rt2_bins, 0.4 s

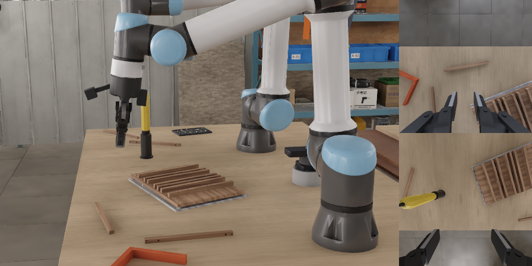R 515 -224 295, 1 0 -100, 0 100 0, 85. L 566 211 218, 13 -1 -99, 0 -100 1, 30. Camera 569 1569 539, -14 -96 -23, -99 15 0

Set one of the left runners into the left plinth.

0 128 128 128 128 128 128 0 151 123 58 129 113 126 165
